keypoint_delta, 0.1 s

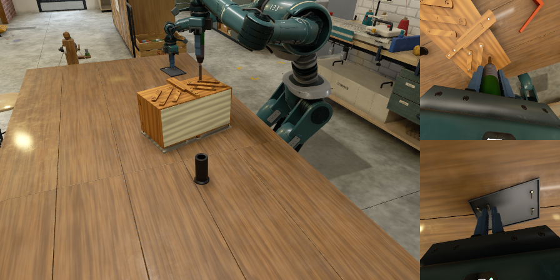R -219 586 1751, 0 100 0, 47 0 -88, 9. L -37 323 1129, -1 100 0, 23 0 97, 31. Base. Camera 1373, 0 53 85, 100 0 0

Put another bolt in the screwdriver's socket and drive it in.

R499501500499500504503500496 L499507500495499471509500529 B500500500
